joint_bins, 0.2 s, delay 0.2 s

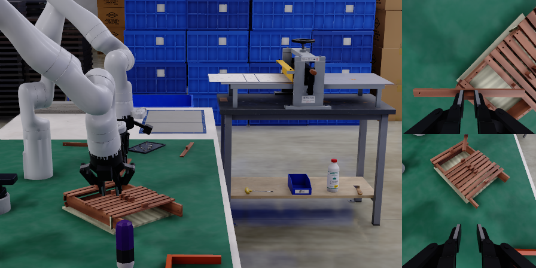R joints -63 37 -65 118 4 46 91, 389 -288 171, 0 50 -86, 100 0 0, 28. L joints 52 25 25 115 -15 42 -14, 377 120 122, 1 0 -100, -7 -100 0, 17. Camera 585 -1731 669, 2 97 -24, 100 -2 0

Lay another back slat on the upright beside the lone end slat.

128 128 128 128 128 128 128 84 136 129 120 129 131 125 153 34
